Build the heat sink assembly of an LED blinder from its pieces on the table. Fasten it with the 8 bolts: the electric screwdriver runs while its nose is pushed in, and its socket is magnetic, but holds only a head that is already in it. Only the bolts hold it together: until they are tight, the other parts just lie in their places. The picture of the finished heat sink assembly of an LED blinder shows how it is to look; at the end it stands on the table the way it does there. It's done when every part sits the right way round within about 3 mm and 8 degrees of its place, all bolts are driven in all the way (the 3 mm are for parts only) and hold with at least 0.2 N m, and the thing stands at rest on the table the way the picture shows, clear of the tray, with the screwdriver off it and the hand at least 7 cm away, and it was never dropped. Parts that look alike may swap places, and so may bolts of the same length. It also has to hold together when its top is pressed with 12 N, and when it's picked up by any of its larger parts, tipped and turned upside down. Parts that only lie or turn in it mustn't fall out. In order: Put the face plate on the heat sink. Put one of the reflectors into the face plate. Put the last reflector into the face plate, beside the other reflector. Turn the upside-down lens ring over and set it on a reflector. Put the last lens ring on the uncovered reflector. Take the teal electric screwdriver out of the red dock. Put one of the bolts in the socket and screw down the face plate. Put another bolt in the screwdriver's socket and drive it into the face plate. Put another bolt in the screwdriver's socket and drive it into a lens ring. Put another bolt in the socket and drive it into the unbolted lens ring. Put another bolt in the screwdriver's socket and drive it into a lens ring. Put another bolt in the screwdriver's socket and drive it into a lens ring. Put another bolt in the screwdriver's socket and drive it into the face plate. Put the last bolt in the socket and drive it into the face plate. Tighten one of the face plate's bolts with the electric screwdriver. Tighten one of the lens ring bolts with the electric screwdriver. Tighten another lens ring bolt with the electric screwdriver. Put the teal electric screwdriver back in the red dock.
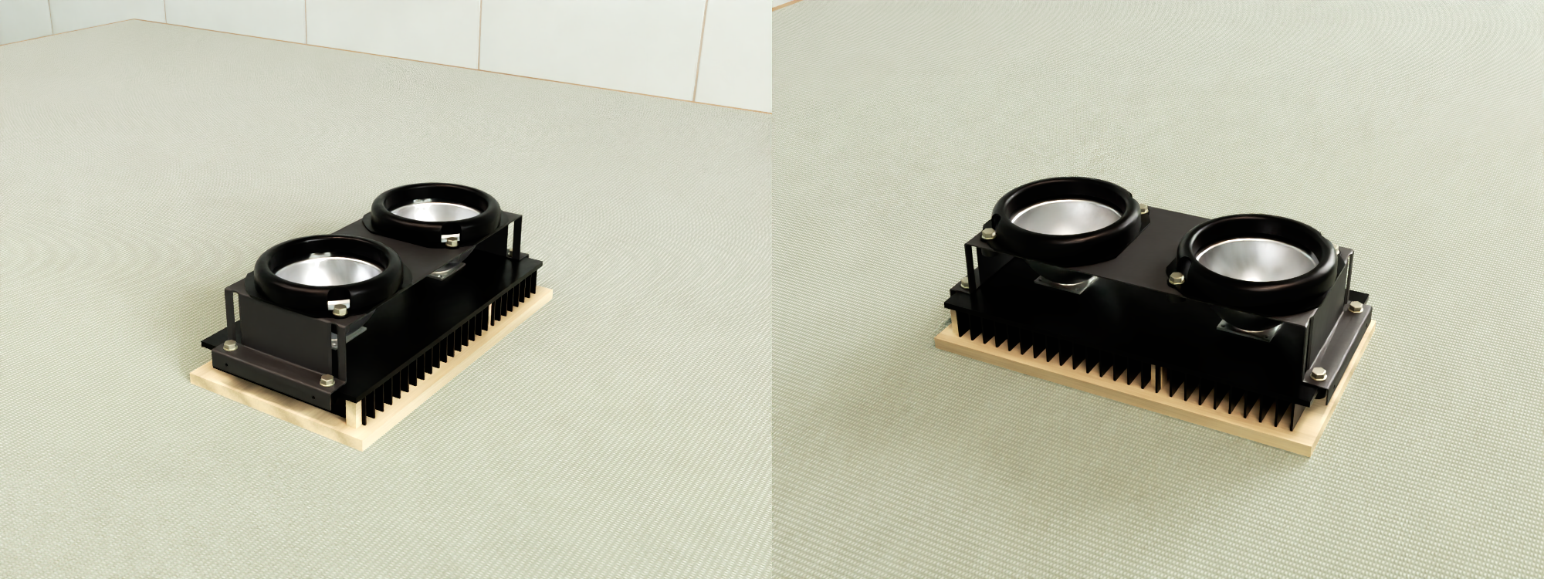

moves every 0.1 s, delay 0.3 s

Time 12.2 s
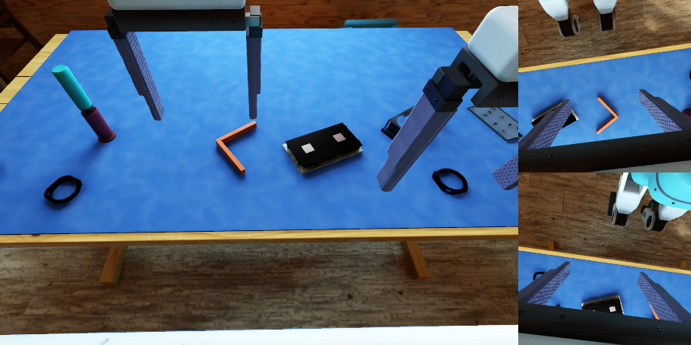C555 R552564290498600500400498499128e608480244 L475567321500600500400500498128e409509294 E499554

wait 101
R500496500e500496500 L500496500
R500488500e500488500 L500488500e500488500
R500480500e500480500 L500480500e500480500
R500475500e500474500 L500475500e500475500
R500474500e500472501 L500474500e500473500
R500475500e501473502 L500475500e500474501
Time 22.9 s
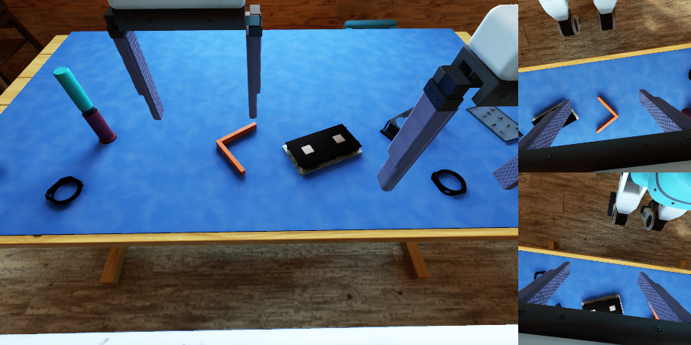C555 R552564289498600500400498499128e608480244 L475566321500600500400500498128e409509294 E499554

R500479500e501476502 L500479500e499478501
R500486500e502482502 L500486500
hold
hold
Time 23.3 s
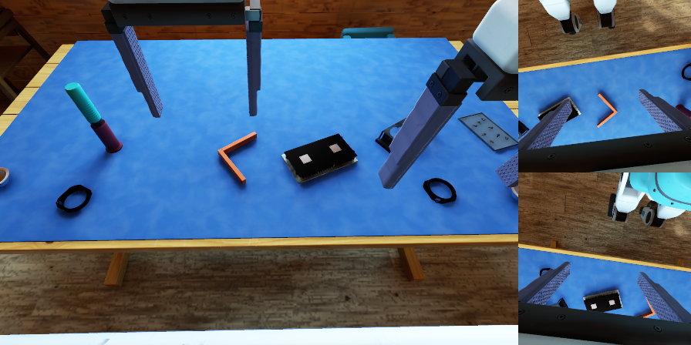C555 R552562290499600500400499499128e608480243 L475565321500600500400500498128e409508294 E499554

R500500500
hold
hold
hold
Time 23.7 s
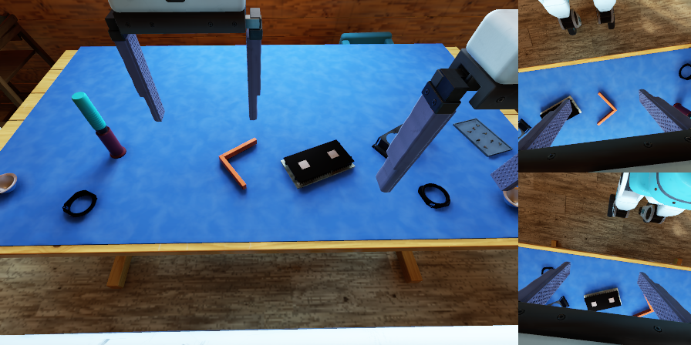C555 R552564290498600500400498499128e608480244 L475567321500600500400500498128e409509294 E499554

E501501
E503505
E504508
hold
hold
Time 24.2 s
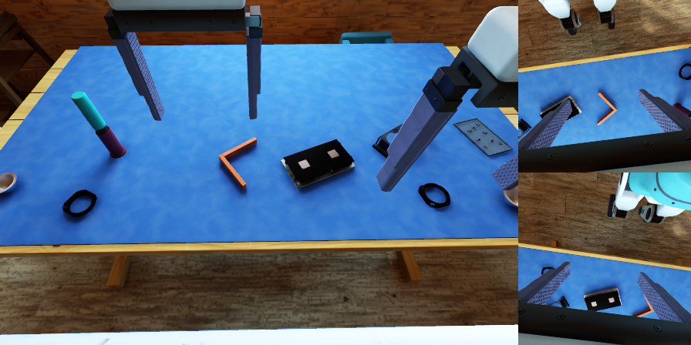C555 R552564289498600500400498499128e608480244 L475567321500600500400500498128e409509294 E499554

hold
hold
hold
hold
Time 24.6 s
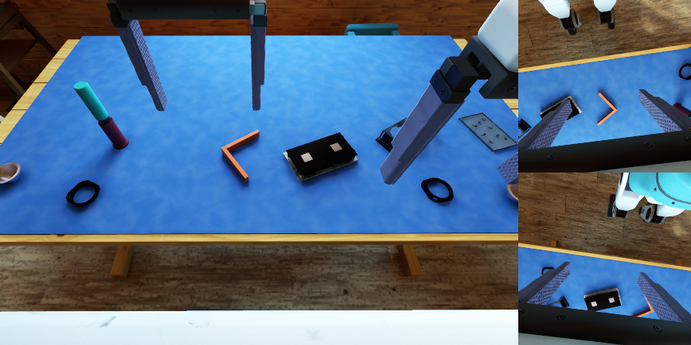C556 R553563289498600500400498500128e608480243 L476566322500600500400500499128e410508296 E500556

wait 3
L496502498
L491505495
L482511491
L473516487
L466520484
L462523481
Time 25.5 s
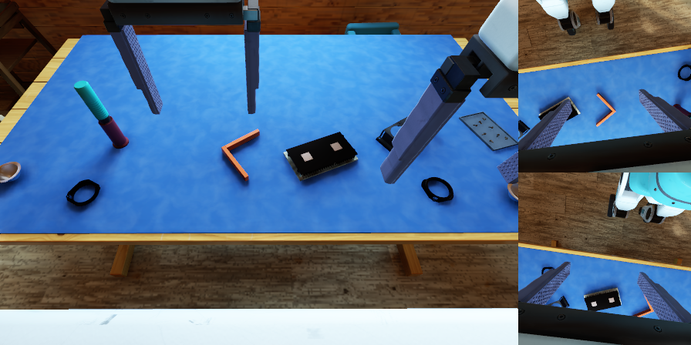C556 R553563289498600500400498500128e608480243 L474568321500600500400500499128e408509295 E500556

L460524480
L459524480
L459525480
L459525480
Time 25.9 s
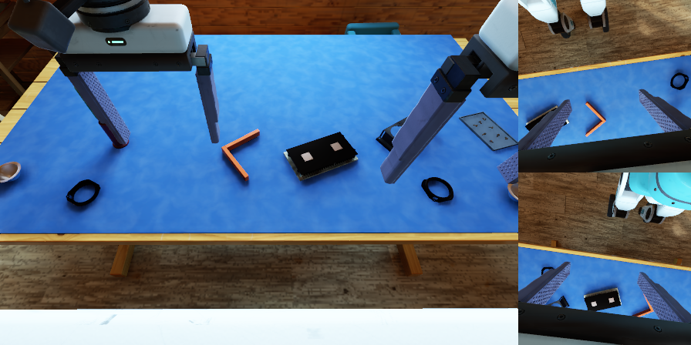C556 R553563289498600500400498500128e608480243 L458577313500600501400500499128e393515289 E500556

L461523480
L465521481e474511465
L473516485
L482511490
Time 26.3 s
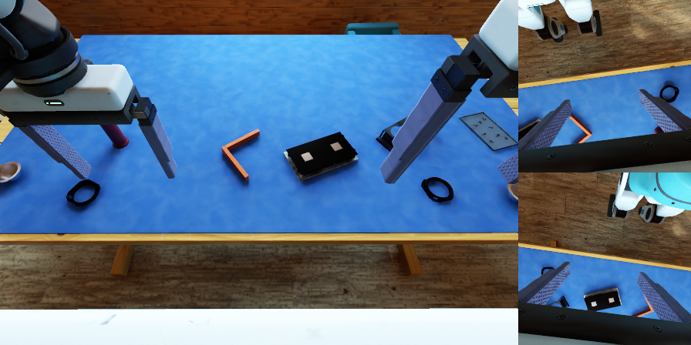C556 R553563289498600500400498500128e609480243 L440588305500600500400500499128e376523276 E500556

L490506495
hold
hold
hold
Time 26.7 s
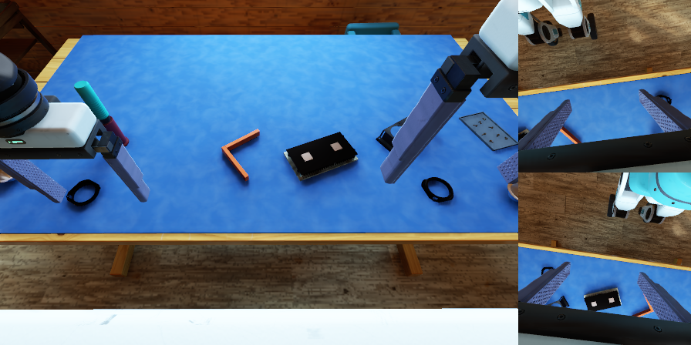C556 R553563289498600500400498500128e608480243 L430595299500600500400500499128e367527263 E500556

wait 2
R501500500
R504499501501501500500
R508498502501503500500
R513498503501505501500e507504490
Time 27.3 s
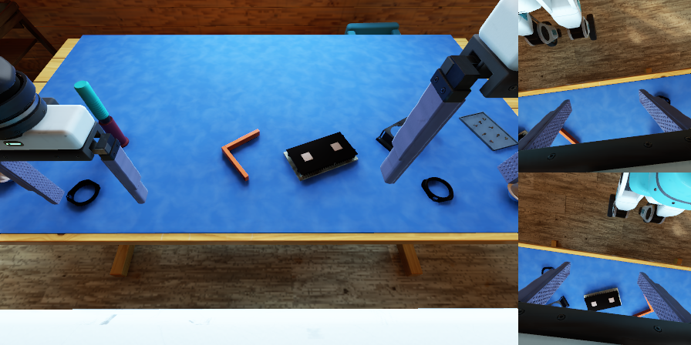C556 R553563289498600500400498500128e608480243 L429595299500600500400500499128e367528262 E500556

R517498504502506501500
R520498504503507501500e511507483
R523498504503509501500
R525499503503510502500e514513480
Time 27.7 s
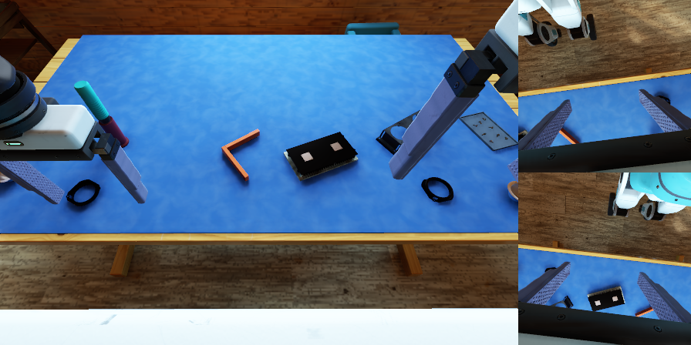C556 R558563290498600502400497506128e612482238 L429595299500600500400500499128e367527262 E500556

R527501502503510503500e514516478
R527503501502510503500
R525506499502510504500e516524481
R523509498501509504500 L500500500
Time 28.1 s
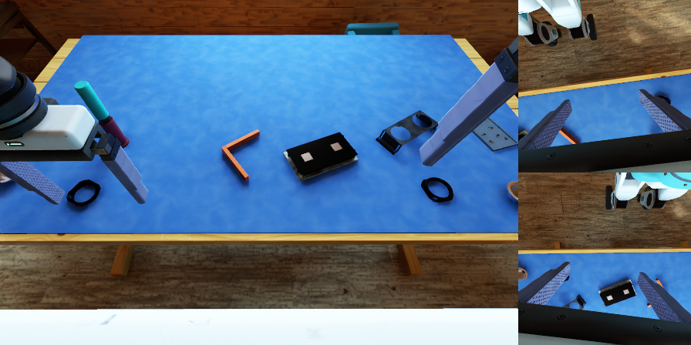C556 R567562291495600506402494517128e617486232 L429595299500600500400500499128e367528262 E500556

R520512498501508505500
R516515498500507506500
R511518498499506506500e512533492
R506520498498504505500e511535498
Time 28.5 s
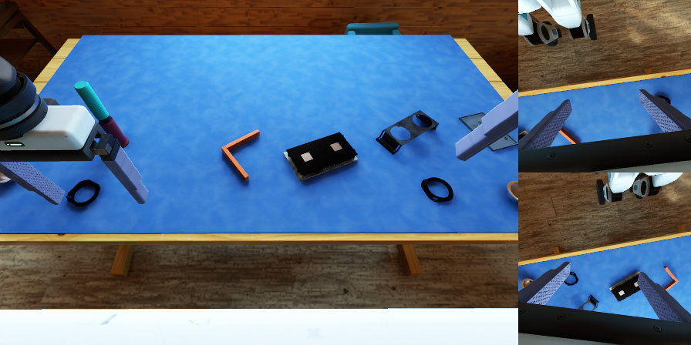C556 R577565291490599510406487531128e624498223 L429595299500600500400500499128e367528262 E500556

R500522499498501505500e511537504
R494523501498499505500e510537510
R490523502498497504500e507536515
R486522503498495503500
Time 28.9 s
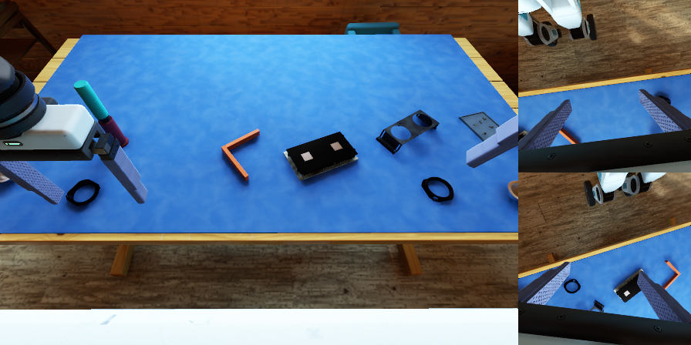C556 R582572290481598511411478540128e630513219 L429594299500600500400500499128e367527262 E500556

R483520504498494501500
R481518505498492500500e500528530
R481515505499491498500e498523531
R482514505499491497500e496514531 Le500501500
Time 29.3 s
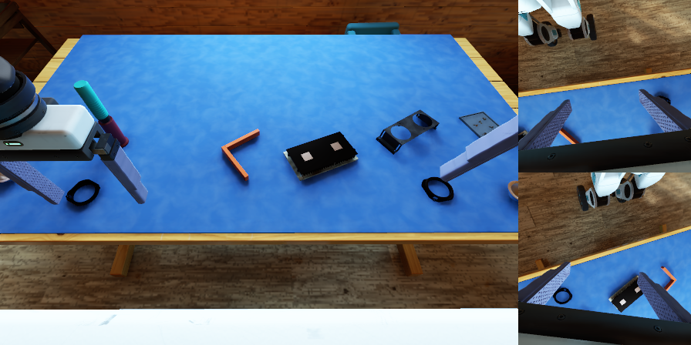C556 R578582291473596507411473536128e633527225 L429594299500600500400500499128e367527262 E500556

R483512506500491495500e495508531
R485510506500490494500e493505532
R488508505500491493500e493500529
R491507505501492493500e493498525
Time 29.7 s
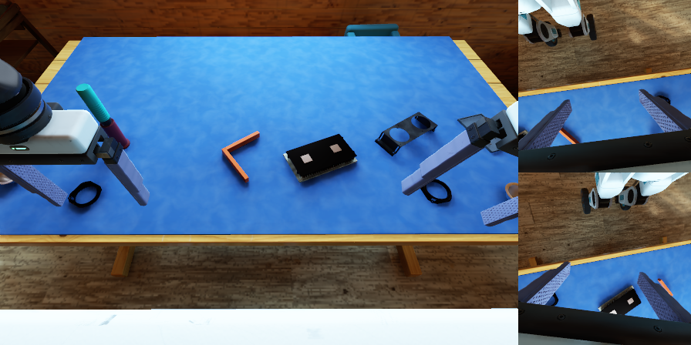C556 R570591293475597501407475526128e633539237 L429596299500600500400500499128e367528262 E500556

R493504505501492493500e493496523
R495504505501493494500e493494519
R497503504501495494500
R499502504501496494500e494494513
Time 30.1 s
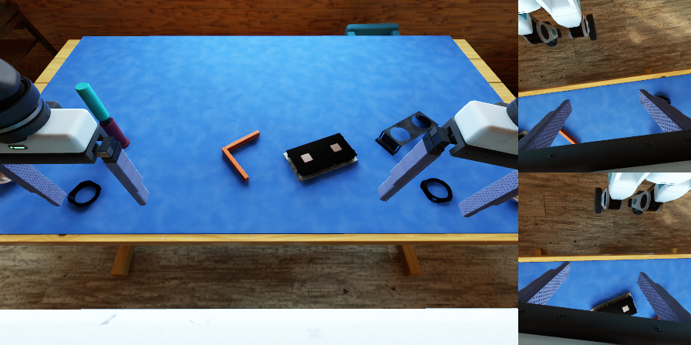C556 R565595296485599499402485512128e630540251 L429596299500600500400500499128e367529262 E500556

R499501503501496495500
R500500503501497497500
R500501501501498498500e499496503
hold
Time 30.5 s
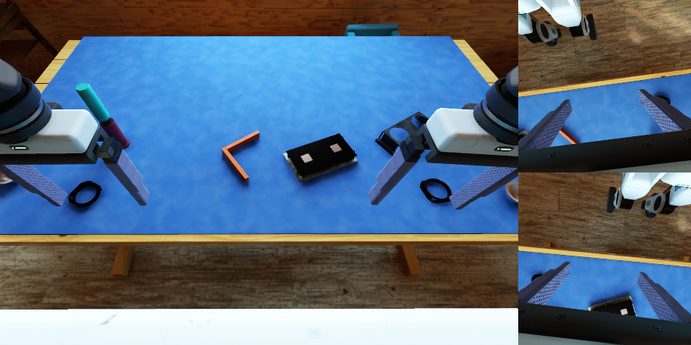C556 R564597298495600499400495503128e627538259 L429597299500600500400500499128e367529262 E500556

hold
hold
hold
hold
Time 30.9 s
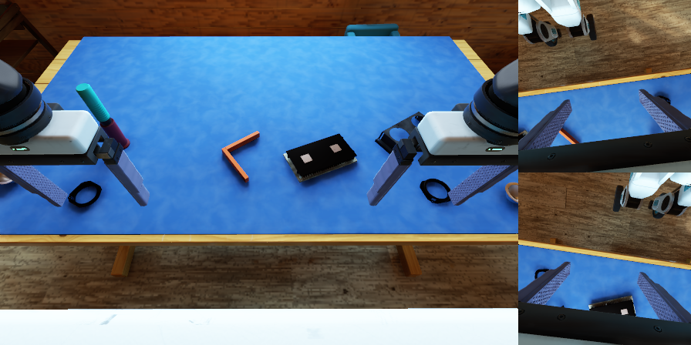C556 R564597299499600500400499500128e626537261 L429596299500600500400500499128e367529262 E500556

R500499500 L500499500
hold
hold
hold
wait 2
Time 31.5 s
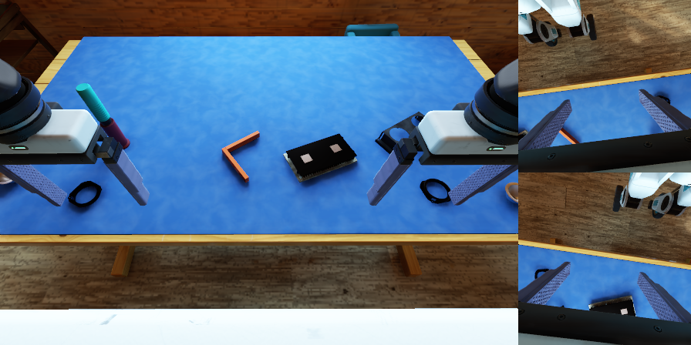C556 R564596299498600500400498500128e626537261 L429596299500600500400500499128e367529262 E500556

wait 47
R498498501 L498499499 B500500509
R493498505500498500500 L493499495500498500500 B500500525
R485499511500495500500 L486500489500495500500 B500500541
R481500513500494500500 L482500486500494500500 B500500550
R486500509500496500500 L487500488500495500500 B500500547
R497500502 L497500496500498500500 B500500534
